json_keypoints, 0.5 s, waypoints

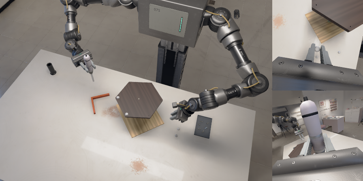R 492 -312 402, 49 87 0, 87 -49 1, 34. L 492 189 201, 7 -51 -86, -99 -13 -1, 17. Base. Camera 1138 277 1402, -50 -24 -83, -40 92 -3
{"right": {"points": [432.3, -416.3, 402.5, 468.0, -298.6, 402.2, 515.0, -325.3, 402.6]}, "left": {"points": [483.1, 249.6, 303.6, 473.5, 186.3, 200.4, 510.6, 191.2, 200.8]}, "base": [0.0, 0.0, 0.000]}

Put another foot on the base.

{"right": {"points": [432.5, -416.9, 403.0, 482.8, -307.5, 402.9, 500.2, -317.4, 403.0]}, "left": {"points": [440.1, 102.9, 395.9, 419.1, 42.9, 292.8, 452.5, 40.5, 292.8]}, "base": [-0.1, 0.0, 0.000]}
